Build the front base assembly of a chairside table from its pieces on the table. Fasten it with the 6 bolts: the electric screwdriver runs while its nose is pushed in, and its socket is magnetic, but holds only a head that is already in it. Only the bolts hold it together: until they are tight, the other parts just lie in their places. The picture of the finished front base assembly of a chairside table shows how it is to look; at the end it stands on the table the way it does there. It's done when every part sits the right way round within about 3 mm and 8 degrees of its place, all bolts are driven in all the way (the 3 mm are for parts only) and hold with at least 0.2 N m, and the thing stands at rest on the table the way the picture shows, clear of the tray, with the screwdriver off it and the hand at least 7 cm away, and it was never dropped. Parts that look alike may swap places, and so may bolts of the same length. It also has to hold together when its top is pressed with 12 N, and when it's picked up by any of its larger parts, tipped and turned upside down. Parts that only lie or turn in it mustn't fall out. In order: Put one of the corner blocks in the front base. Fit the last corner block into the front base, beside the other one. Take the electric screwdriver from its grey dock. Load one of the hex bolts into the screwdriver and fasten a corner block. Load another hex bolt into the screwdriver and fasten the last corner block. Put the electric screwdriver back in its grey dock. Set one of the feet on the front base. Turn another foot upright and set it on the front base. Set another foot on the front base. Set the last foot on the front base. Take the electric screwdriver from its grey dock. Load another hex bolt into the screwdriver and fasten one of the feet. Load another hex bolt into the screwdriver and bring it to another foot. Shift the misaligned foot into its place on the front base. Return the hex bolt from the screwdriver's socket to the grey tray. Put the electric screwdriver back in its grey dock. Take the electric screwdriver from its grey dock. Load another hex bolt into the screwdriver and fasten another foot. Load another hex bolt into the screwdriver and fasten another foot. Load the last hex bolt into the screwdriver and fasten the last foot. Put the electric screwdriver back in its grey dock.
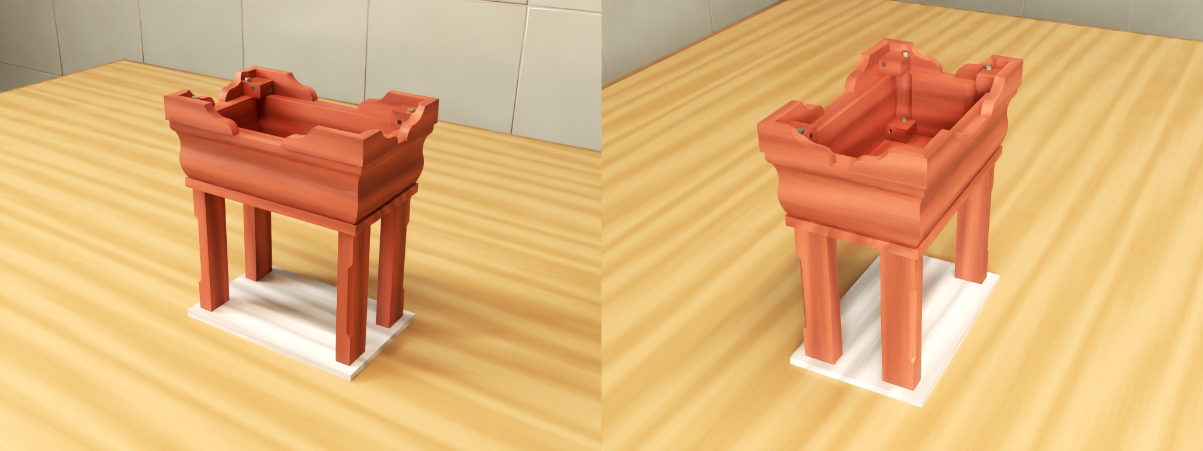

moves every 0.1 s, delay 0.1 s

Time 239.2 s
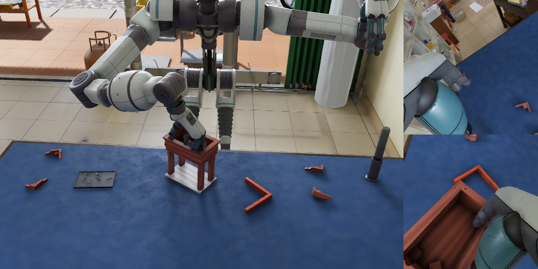C533 R483714560472592528584537460063t522501653i521616654m509555593e388686615 L635625582501600500508500600119t521514652i530370654m506370654e676652676

R499505500
R499505500t499502500
R498504500
Rt499501500i500503500
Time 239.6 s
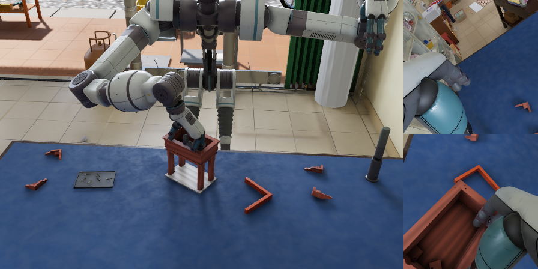C533 R482714560472592528584537460062t522503654i521617654m508555594e387686615 L635625582501600500508500600119t521514652i530370654m506370654e676652676

R499503501t499500500
R499502501i500501500m500500501
Rt500499500m500499500
R499501500t500498500
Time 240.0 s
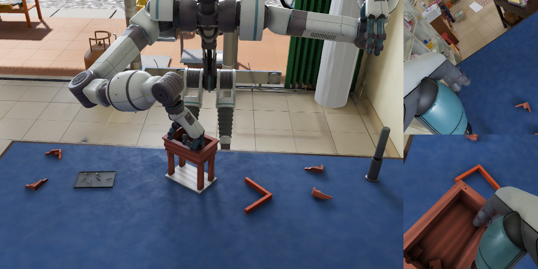C533 R481714560472592528584538461063t521502654i521617654m508555594e387686616 L635625581501600500508500600119t521514652i530370654m506370654e676652676

R498500500i500499500m500500499
R498499501
R499498501
R499497501i500499500
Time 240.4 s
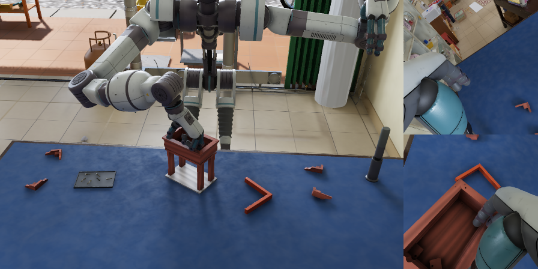C533 R481713561472591529584538461064t521501653i521617654m508555593e387686616 L635625581501600500508499600119t521514652i530370654m506370654e676652676

R499496501i500499500
R499495501i500499500
R499492500
R499490500
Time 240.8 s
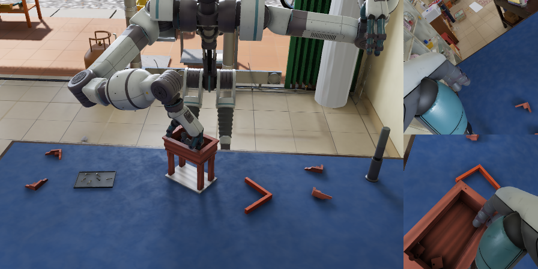C533 R481711561471591529584538461064t521501653i521616654m508555593e386685615 L635625581501600500508499600119t521514652i530370654m506370654e676652676

R500487500
R501484500
R500481500
R500481501
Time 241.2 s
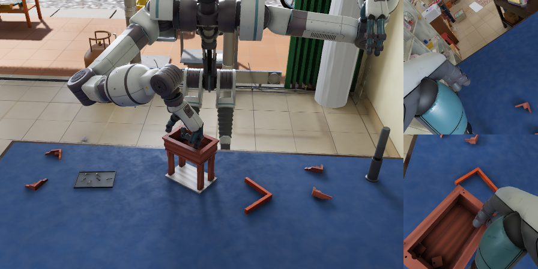C533 R481705561471591529584538461064t521501653i521616654m508555593e387682614 L635625581501600500508499600119t521514652i530370654m506370654e676652676

R500480501e500487495
R500479501
R500481500
R500485500
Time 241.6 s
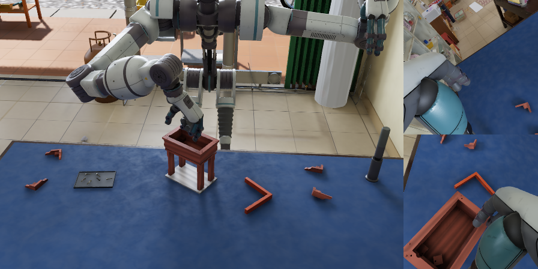C533 R480696561472591529584538461064t521501653i521616654m508555593e387678612 L635625581501600500508499600119t521514652i530370654m506370654e676652676

R500489500
R500494500
R501498500
hold
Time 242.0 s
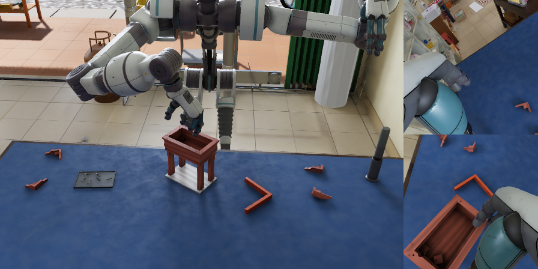C533 R481693561471591529584538461064t521501653i521616654m508555593e387676611 L635625581501600500508499600119t521514652i530370654m506370654e676652676

R500500500
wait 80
Rt501502500i500496500
R499502502500499500500t501504500i500494500
R499504504500498499500i500494500
R499506506500498498500t500503500i500494500
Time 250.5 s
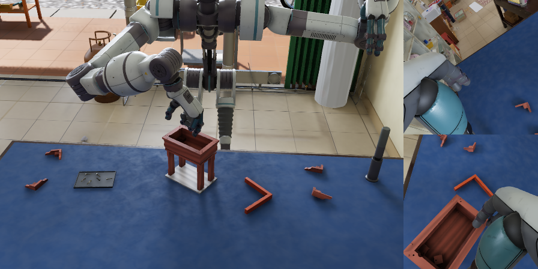C533 R480694562471591529584538461059t521504654i521611654m508555593e387677612 L635625581501600500508499600119t521514652i530370654m506370654e676652676

R499506506500498498500t500503500i500494500
R498506506500497498500t500503500i500494500
R498506507500496498500t500504500i500494500
R498507508500495497500t500504500i500494500
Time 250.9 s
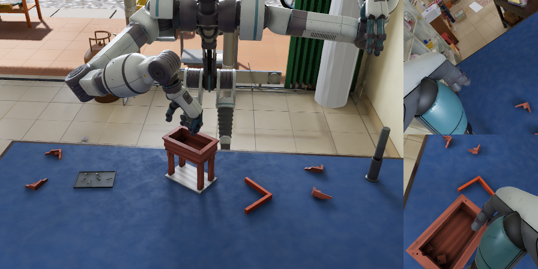C533 R480696564473592527586536465052t522507654i521604654m508555593e385679614 L635625581501600500508499600119t521514652i530370654m506370654e676652676

R499507508500495496500t500504500i500494500
R499507507500496496500t500504500i500495500
R499506507500496497500t500504500i500495500
R499507506500496497500t500504500i500495500
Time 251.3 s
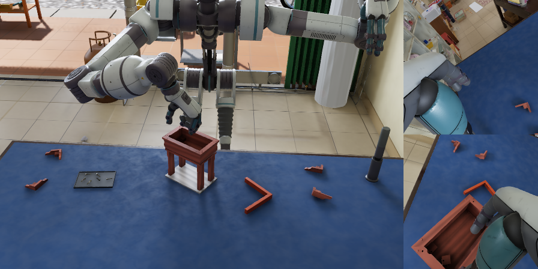C533 R480699567476594525590531470043t522512653i521597654m508555593e383682617 L635625581501600500508499600119t521514652i530370654m506370654e676652676

R499506506500496498500t500504500i500495500
R499506506500497498500t500504500i501496500
R499505506500497498500t500505500i501496500
R499505506500498498500t500505500i501496500
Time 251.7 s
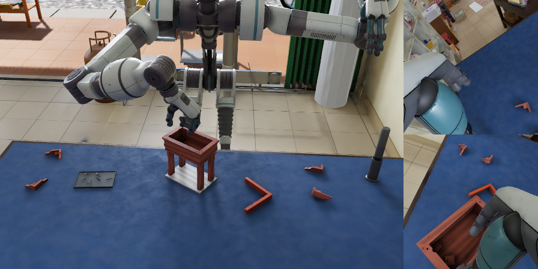C533 R479702570477595524592528475036t522516653i522591654m508555593e381685620 L635625581501600500508499600119t521514652i530370654m506370654e676652676

R499505505500498498500t500505500i500496500
R499504504t500505500i500496500
R499504504500499499500t500505500i500496500
R499503504500499499500t500505500i500496500
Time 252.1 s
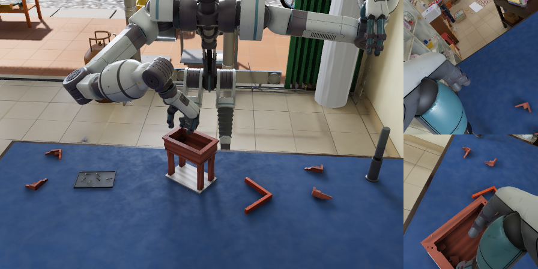C533 R479703572479595523594526477028t521522653i523587655m508555593e380686622 L635625581501600500508499600119t521514652i530370654m506370654e676652676

R499503503t500505500i500496501
Rt500505500i500496501
Rt500505500i501495500
Rt500506500i501493500
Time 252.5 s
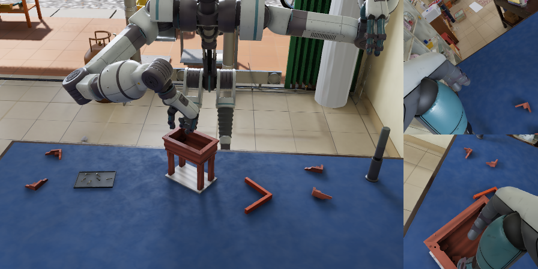C533 R479704573480595523594526478019t522528654i523582656m508555593e379687622 L635625581501600500508499600119t521514652i530370654m506370654e676652676

Rt500506500i501493500
Rt500506500i501494500
Rt500505500i501494500
Rt499505500
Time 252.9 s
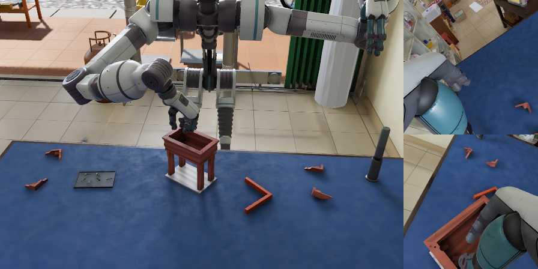C533 R479704573479595523594526478008t522535654i524574655m508555593e379687622 L635625581501600500508499600119t521514652i530370654m506370654e676652676

Rt500506500
Rt500506500
Rt500506500
Rt500503499i500497499
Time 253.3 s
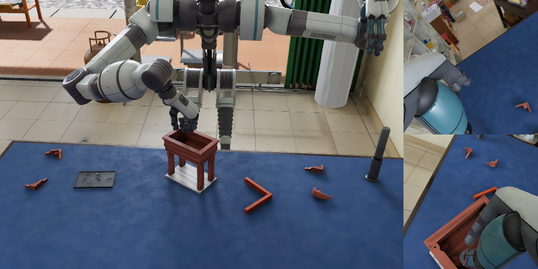C533 R479704573479595523594526478000t522542654i525571656m508555593e379687622 L635625581501600500508499600119t521514652i530370654m506370654e676652676

Rt500503500i500500499
hold
hold
hold
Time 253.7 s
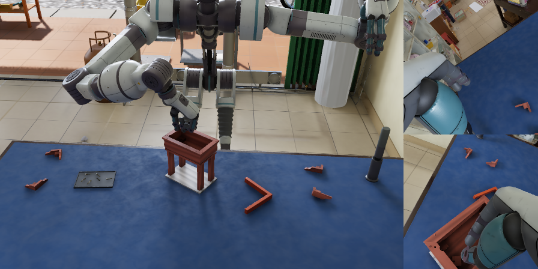C533 R479704573479595523594526478000t522546654i525570654m508555593e379687622 L635625581501600500508499600119t521514652i530370654m506370654e676652676

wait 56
R500502500
R500504500500499500500
R499506500
R499505500
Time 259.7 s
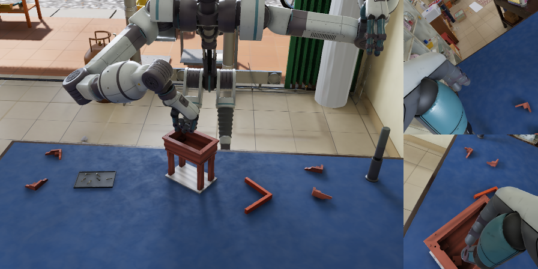C533 R479706573479595523594526479000t522546654i525571655m508555593e379687623 L635625581501600500508499600119t521514652i530370654m506370654e676652676

R499505500
R500506500
R500506500
R500506501
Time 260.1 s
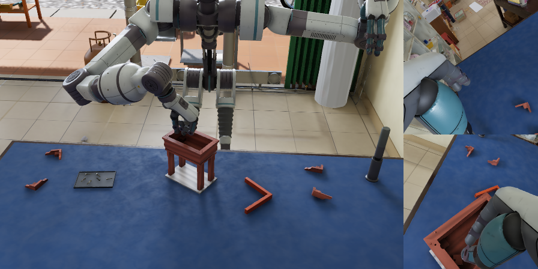C533 R479708573479595523594526479000t522546654i525571655m508555593e379688623 L635625581501600500508499600119t521514652i530370654m506370654e676652676

R499506501
R499506501
R500506500
R500506500
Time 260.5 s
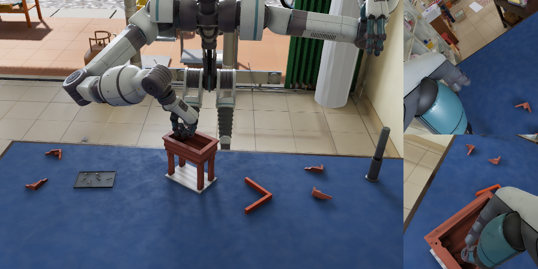C533 R478710573479595523594526478000t522546654i525571655m508555593e379689624 L635625581501600500508499600119t521514652i530370654m506370654e676652676

R500506500
R500506501
R500506501
R499506501
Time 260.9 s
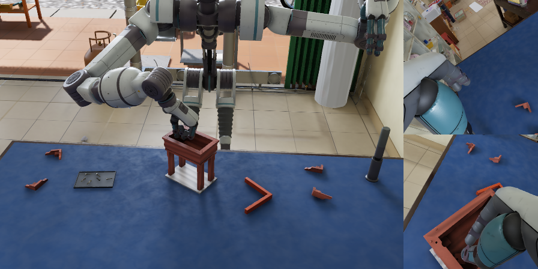C533 R478713573479595523594526479000t522546654i525571655m508555593e378690625 L635625581501600500508499600119t521514652i530370654m506370654e676652676

R499506500
R499506501
R500506501
R500507500
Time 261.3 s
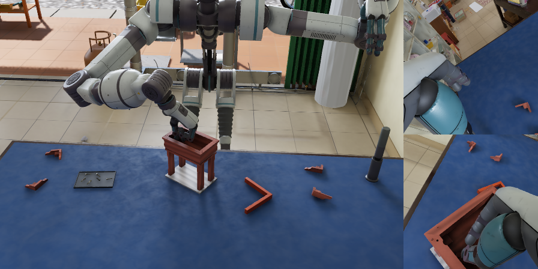C533 R478715573479595523594526479000t522546654i525571655m508555593e378691626 L635625581501600500508499600119t521514652i530370654m506370654e676652676

R500507500
R499506500
R499505500
R499504500
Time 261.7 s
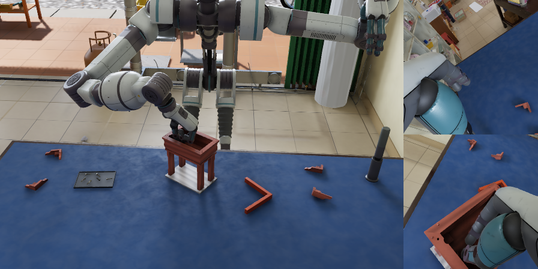C533 R478718573479595523594526479000t522546654i525571655m508555593e378692627 L635625581501600500508499600119t521514652i530370654m506370654e676652676

R500503500
R500502500
R500502500
R499502500
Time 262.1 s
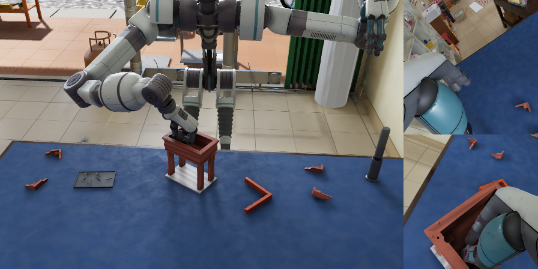C533 R478719573479595523594526479000t522546654i525571655m508555593e378693627 L635625581501600500508499600119t521514652i530370654m506370654e676652676

R499502500
hold
R500501500
R500502500
R500503500t499500499
R500500500
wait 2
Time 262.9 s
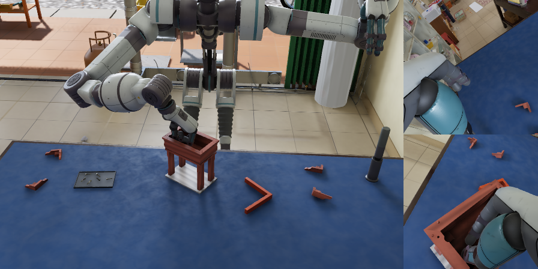C533 R478719573479595522594526479000t521546653i525571655m508555593e378693628 L635625581501600500508499600119t521514652i530370654m506370654e676652676

hold
hold
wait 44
R500501499
R500502499
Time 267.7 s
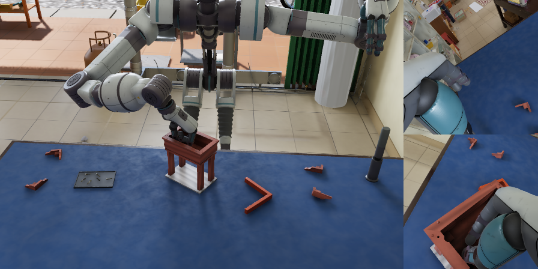C533 R478719573479595523594526479000t521546653i525571655m508555593e378693628 L635625581501600500508499600119t521514652i530370654m506370654e676652676

R500502500
R500503500t500500501
hold
R501503499500501499500
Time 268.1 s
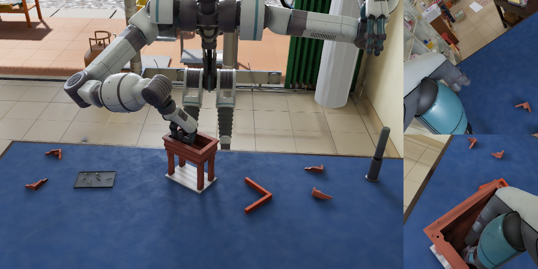C533 R478719573479595522594526478000t521545653i525571655m508555593e378693627 L635625581501600500508500600119t521514652i530370654m506370654e676652676

R504503498499503498500
R506502497498504498500
R508502497497506498500
R508502496496507497500t501504499
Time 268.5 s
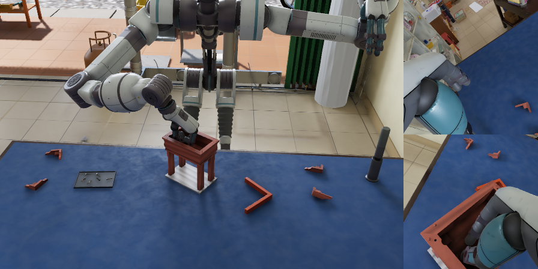C533 R479719572481596521594524474000t521543654i525571655m508555593e378694628 L635625581501600500508499600119t521514652i530370654m506370654e676652676

R508501497496508497500t501505498
R507501497496508497500
R507501497496508496500t500505498
R507500496496508496500t499500500
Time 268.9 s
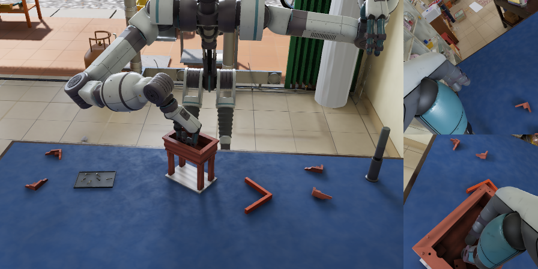C533 R483719571487597518591519463000t522547653i525571655m508555593e378696630 L635625581501600500508499600119t521514652i530370654m506370654e676652676

R506499496496508496500t499498501
R506499497496507497500
R506500497496507497500
R507501497496507497500
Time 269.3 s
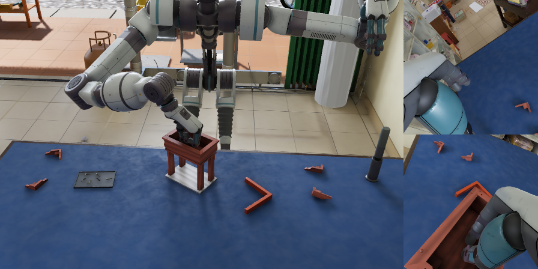C533 R485719569493599514587513453000t521546653i525571655m508555593e377698632 L635625581501600500508499600119t521514652i530370654m506370654e676652676

R507500497496507496500
R507499497497506496500
R507499497497506497500
R506500498
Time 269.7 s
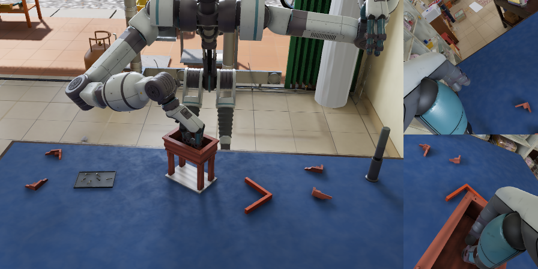C533 R489719567499599510583506444000t521546653i525571655m508555593e377700634 L635625581501600500508499600119t521514652i530370654m506370654e676652676

hold
hold
R500498500
R500496500
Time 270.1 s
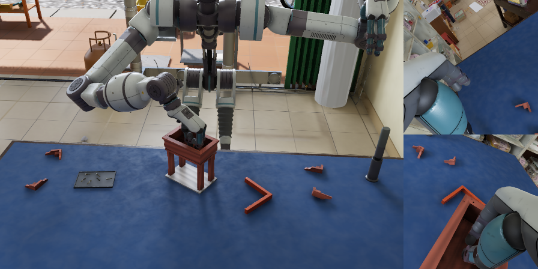C533 R490719567500600509582505442000t521546653i525571655m508555593e378701634 L635625581501600500508499600119t521514652i530370654m506370654e676652676

R500494500
R500490500500501499500
R500483500501502499500
R497478499506506497500
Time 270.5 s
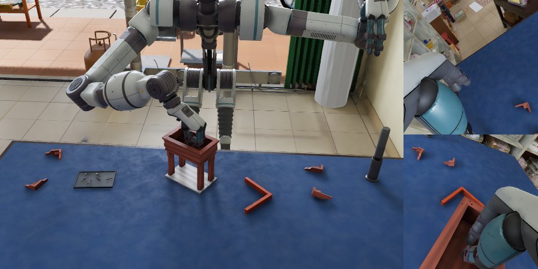C533 R490716567501600509581504442000t521546653i525571655m508555593e378699633 L635625581501600501508499600119t521514652i530370654m506370654e676652676

R493475498512511494500
R490477497514514493500
R488481498513513493500
R491488499509508496500
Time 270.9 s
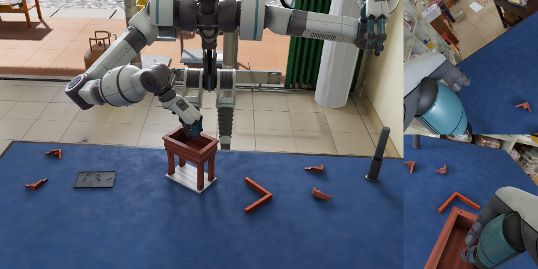C533 R487706567511597523572508431000t521546653i525571655m508555593e377697632 L635625581501600500508499600119t521514652i530370654m506370654e676652676

R495495500504504498500
R500499500
hold
hold
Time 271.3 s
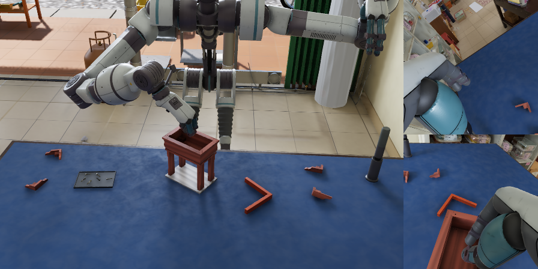C533 R486704567516595527568510427000t521546653i525571655m508555593e376697633 L635625581501600500508499600119t521514652i530370654m506370654e676652676

hold
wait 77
Lt500498501i499503501m500501500
Lt501483502i497515504m500515501
Lt504449490i495540505m500553484
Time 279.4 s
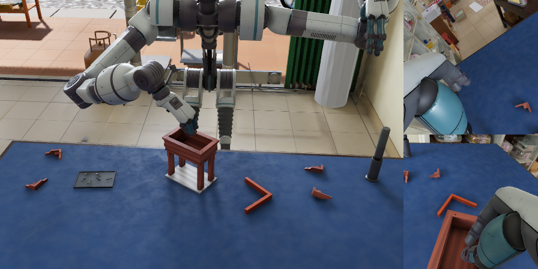C533 R486704567515595527568510428000t521546653i525571655m508555593e376697632 L635625581501600500508499600119t522512652i529372654m506371655e676652676

Lt507437462i496552502m502570455
Lt507453449i499547497m503553446
Lm502522461
Lt501497481
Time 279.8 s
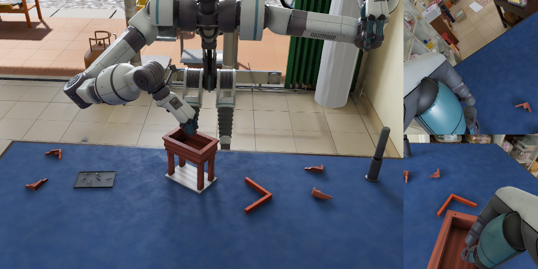C533 R486704567515595527568510428000t521546653i525571655m508555593e376697632 L635625581501600500508499600000t529445612i525429657m508444606e676652676

Lt500499494i500506499m500502492
Lt500501496m500500494
Lt500501497i500505499
hold
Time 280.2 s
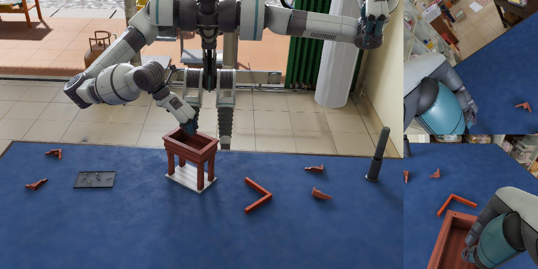C533 R486704567515595527568510428000t521546653i525571655m508555593e376697632 L635625581501600500508499600000t530445601i525438654m508446594e676652676

hold
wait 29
R499496499
R495486497
R487479493500500501500
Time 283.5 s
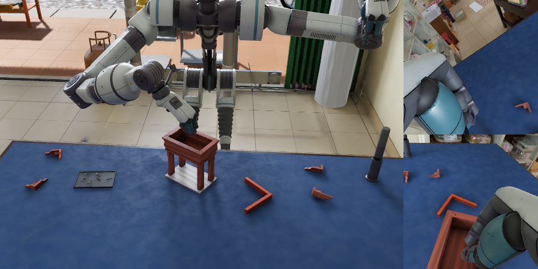C533 R485702567515595527568510428000t521546653i525571655m508555593e376696632 L635625581501600501508499600000t530446600i526440654m508445593e676652676

R473480485500500503500
R461487478500501504500e486480501
R454493474500501505500
R453496473501502506500
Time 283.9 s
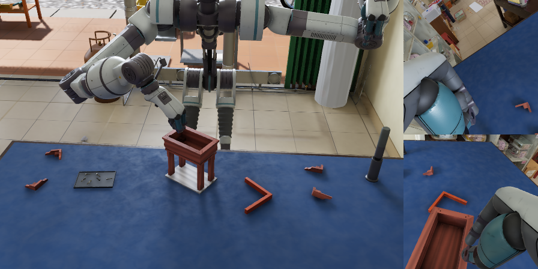C533 R471695559511596527567513427000t521546653i525571655m508555593e371689632 L635625581501600500508500600000t530446600i526440654m508445593e676652676

R454497472501502506500
R455497472500502507500
R454499473500501508500
R453499473500502508500
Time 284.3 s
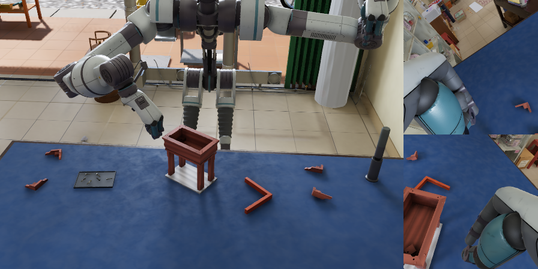C533 R452695548503596528564520426000t521546653i525571655m508555593e368683632 L635625581501600500508499600000t530446600i526440654m508445593e676652676

R452499473500502508500
R452499473499502509500
R453499473499502509500
R454500473500502509500
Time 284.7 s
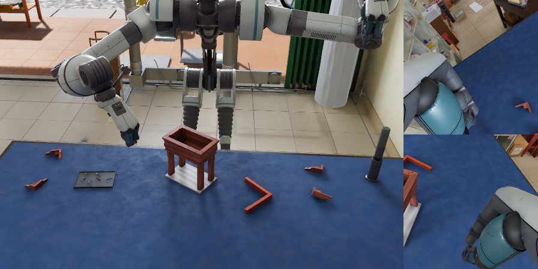C533 R431694537493596528559526424000t521546653i525571655m508555593e366677631 L635625581501600500508499600000t530446600i526440654m508445593e676652676

R455499473500502509500e499483493
R456498473499502509500
R456496473499502509500
R456496473500501509500
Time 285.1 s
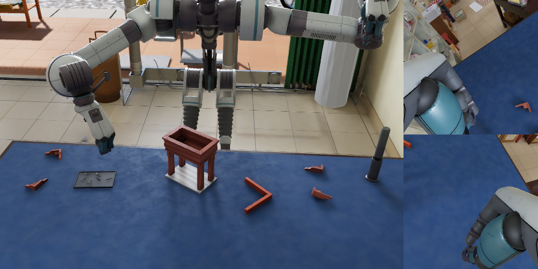C533 R412694526483594529553533422000t521546653i525571655m508555593e366671627 L635625581501600500508499600000t530446600i526440654m508445593e676652676

R455498472500501508500
R454500472499502508500
R453500473499502508500
R454499474499501508500
